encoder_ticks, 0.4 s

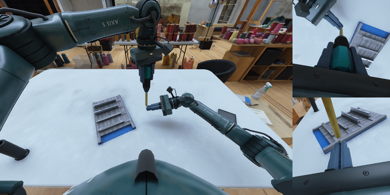R joints 41 33 -51 87 -62 55 -75, 479 -12 87, -1 96 -28, 100 1 0, 2. L joints 110 10 -91 75 -72 98 -81, 478 -1 278, 1 1 -100, -54 84 0, 34. Torso joints 321. Base. Head 0 42. Camera 113 0 496, 74 0 -67, 0 -100 0
2516,2426,1464,3033,1346,2675,1200,2,3297,2159,1018,2901,1226,3162,1130,34,321,0,0,2048,2049,2525

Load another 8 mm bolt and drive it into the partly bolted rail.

2519,2428,1464,3036,1346,2675,1204,0,3297,2160,1000,2911,1231,3143,1133,0,320,0,0,2048,2049,2525
